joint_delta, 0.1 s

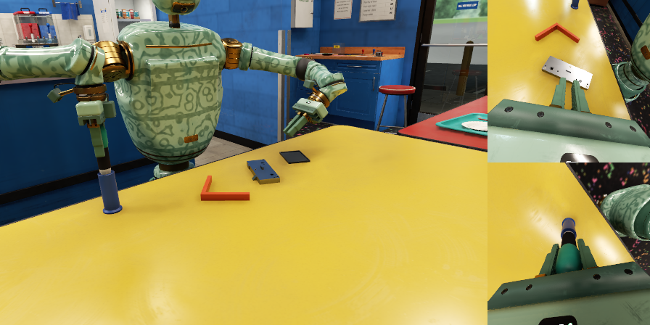R joints 138 85 -122 126 -122 110 123, 390 -389 166, 0 0 -100, -87 49 0, 34. L joints 83 51 -79 90 152 -81 125, 508 153 126, -20 -76 -62, -97 25 0, 12. Torso joints 233. Base. Camera 1215 -626 411, -72 60 -35, 65 76 -3

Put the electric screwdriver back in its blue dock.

R501499500500500504499522 L500500500501500500499500 B500500500
